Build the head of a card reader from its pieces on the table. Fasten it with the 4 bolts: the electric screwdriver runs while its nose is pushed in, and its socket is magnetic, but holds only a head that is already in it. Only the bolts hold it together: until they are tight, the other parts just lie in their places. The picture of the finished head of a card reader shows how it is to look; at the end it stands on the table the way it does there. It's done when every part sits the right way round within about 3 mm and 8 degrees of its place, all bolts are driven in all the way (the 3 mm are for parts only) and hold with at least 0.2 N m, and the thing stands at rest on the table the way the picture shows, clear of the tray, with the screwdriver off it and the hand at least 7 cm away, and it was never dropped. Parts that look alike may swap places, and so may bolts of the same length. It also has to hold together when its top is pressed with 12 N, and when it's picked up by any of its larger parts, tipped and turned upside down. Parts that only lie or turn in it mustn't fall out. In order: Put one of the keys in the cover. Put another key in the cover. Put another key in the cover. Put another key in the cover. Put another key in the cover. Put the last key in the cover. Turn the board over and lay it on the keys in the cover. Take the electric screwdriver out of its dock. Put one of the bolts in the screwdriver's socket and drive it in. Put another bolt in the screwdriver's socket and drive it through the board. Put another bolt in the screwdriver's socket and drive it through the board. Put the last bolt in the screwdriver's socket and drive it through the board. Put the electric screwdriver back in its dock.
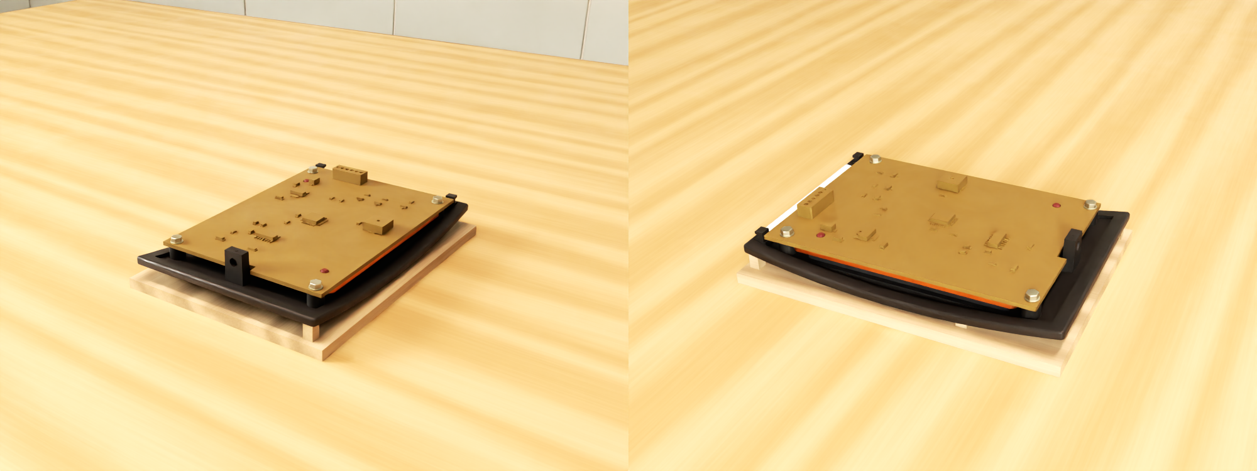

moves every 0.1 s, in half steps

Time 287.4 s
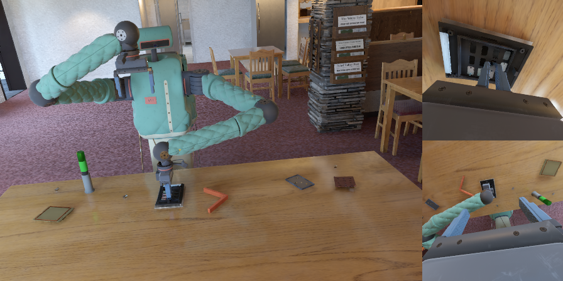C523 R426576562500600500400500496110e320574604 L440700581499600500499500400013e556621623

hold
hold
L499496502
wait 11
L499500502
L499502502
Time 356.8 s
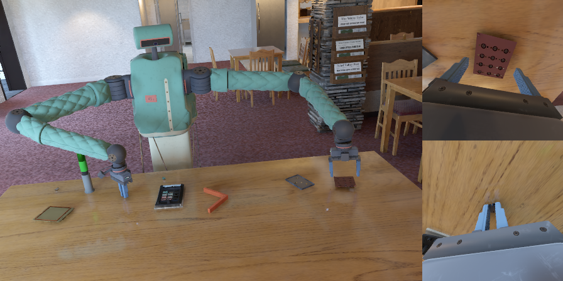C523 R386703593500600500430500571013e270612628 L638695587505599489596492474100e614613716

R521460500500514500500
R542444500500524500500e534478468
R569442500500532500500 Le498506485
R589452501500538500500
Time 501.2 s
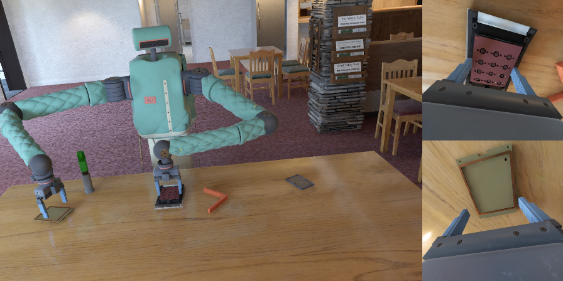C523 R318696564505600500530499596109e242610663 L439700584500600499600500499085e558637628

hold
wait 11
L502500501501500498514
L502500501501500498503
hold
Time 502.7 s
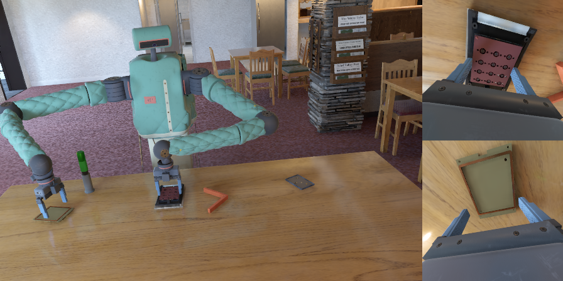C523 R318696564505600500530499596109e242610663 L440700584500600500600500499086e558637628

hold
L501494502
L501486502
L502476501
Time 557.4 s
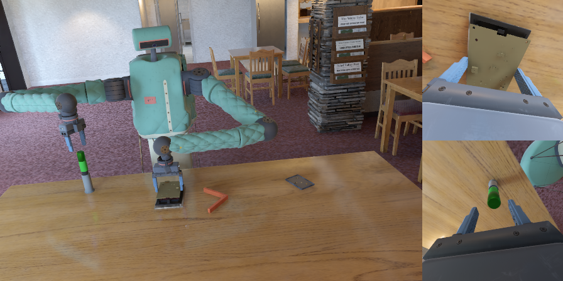C523 R336647614501600500547500589066e232601685 L440696584500600500400500501102e557646631

L502508501
L502512501
L501512502499500502500
L501508502
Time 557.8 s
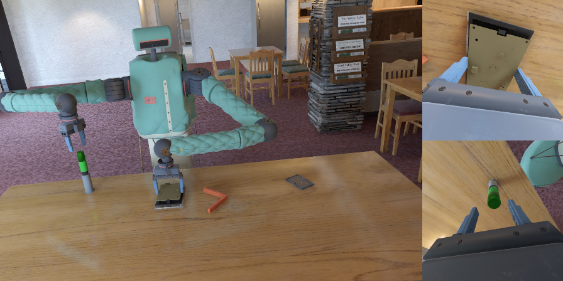C523 R336647614501600500547500589066e232601685 L440699584499600500400499501102e557648631

L501504502
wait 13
L502496501
hold
L502498501
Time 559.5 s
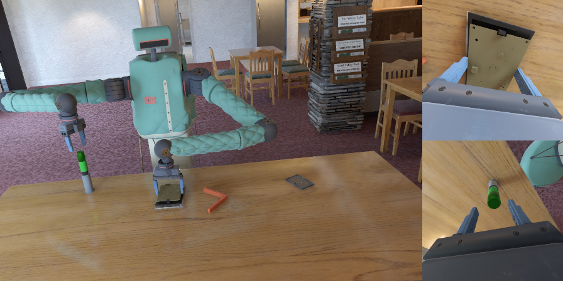C523 R336647614501600500547500589066e232601685 L440699584499600500400499501102e557648631

L502500501
L501502502
L501502502
hold
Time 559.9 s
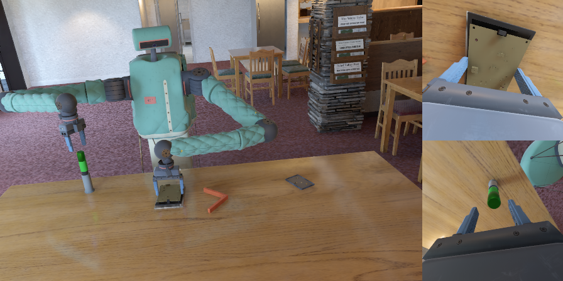C523 R336647614501600500547500589066e232601685 L440700584499600500400499501102e557649632

L502500501
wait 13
L502498501
L502496501
L502494501
L501492502
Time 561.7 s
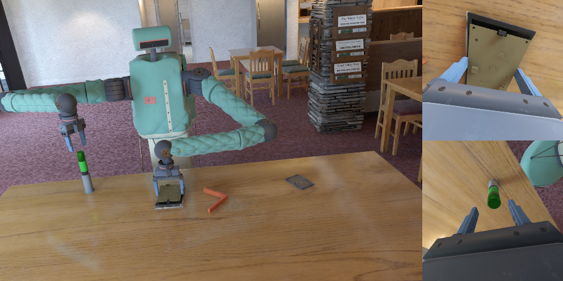C523 R336647614501600500547500589066e232601685 L440700584499600500400499501102e557649632

R501496502 L501490502
hold
L501496502
L501500502
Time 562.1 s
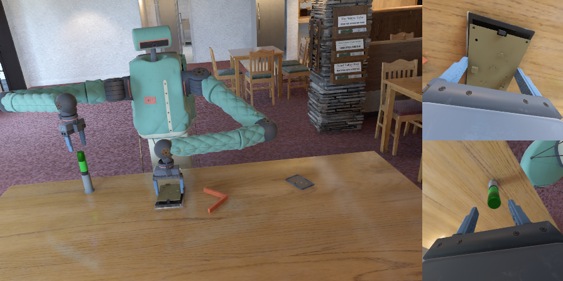C523 R336647614501600500547500589066e232601685 L440699584499600500400499501102e557648631

L501502502
L502502501
L502502501
hold
hold
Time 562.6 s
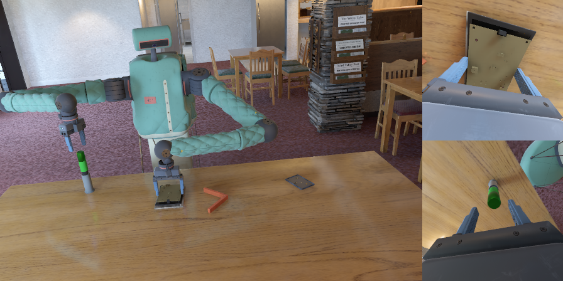C523 R336647614501600500547500589066e232601685 L440700584499600500400499501102e557649632

hold
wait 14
L501500502
L501500502500500500514
L501500502502500501504
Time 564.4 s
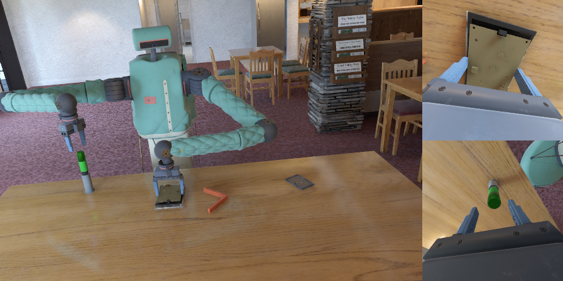C523 R336647614501600500547500589066e232601685 L440700584500600500400500501104e557649632

hold
hold
L501494502
L501488502
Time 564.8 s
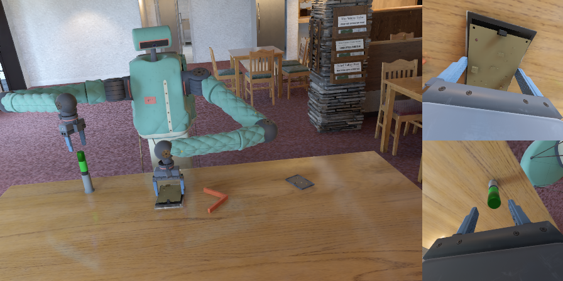C523 R336647614501600500547500589066e232601685 L440700584499600501400499501106e557649632

L501480502
L501470502
L501466502
L502472501
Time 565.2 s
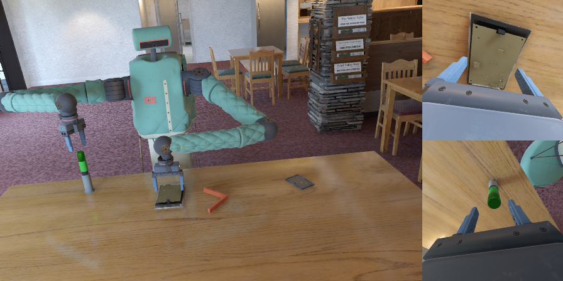C523 R336647614501600500547500589066e232601685 L440694584499600500400499501106e558647631

L502482501
L501490502
hold
hold
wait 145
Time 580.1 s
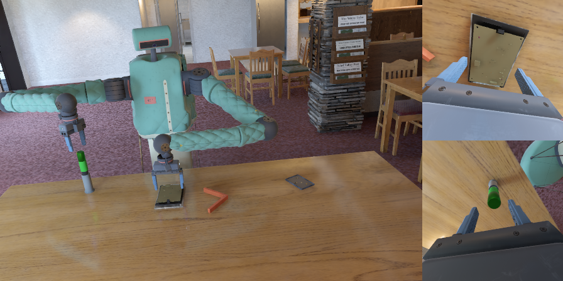C523 R336647614501600500547500589066e232601685 L440693584499600501400499501106e558646631

R503502503
R505508504
R505522504
R503538503
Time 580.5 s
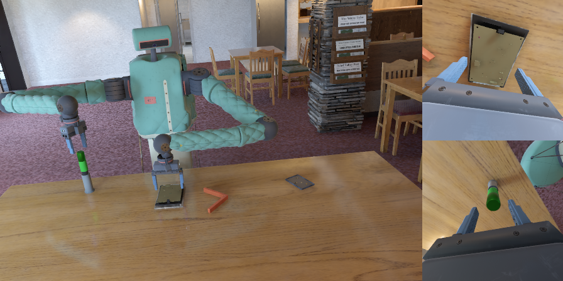C523 R337650614501600500547500589066e232601685 L440693584499600501400499501106e558646631

R505548504
R505554504
R503554503
R503552503
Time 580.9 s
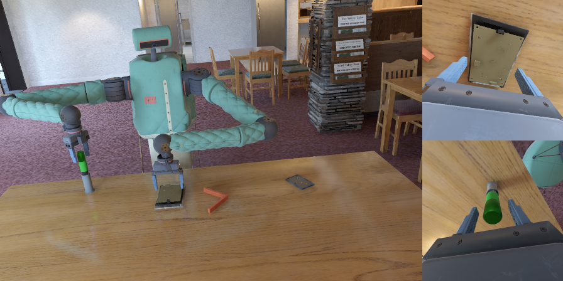C523 R337663615501600500547500589066e232605684 L440693584499600501400499501106e558646630

R503544503
R504532501
R501518502
R501508502
